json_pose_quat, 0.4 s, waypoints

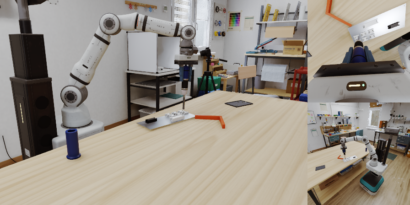R 413 -449 958, -3 1 -100, -88 47 3, 33. Base. Camera -614 -1079 1147, 75 61 -25, 63 -78 0
{"arm": {"position": [0.413, -0.449, 0.958], "rotation": [0.010, 0.513, -0.859, -0.010], "gripper": 0.033}, "base": [0.000, 0.000, 0.000]}

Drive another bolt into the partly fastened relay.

{"arm": {"position": [0.412, -0.451, 0.957], "rotation": [0.000, 0.513, -0.859, -0.003], "gripper": 0.000}}
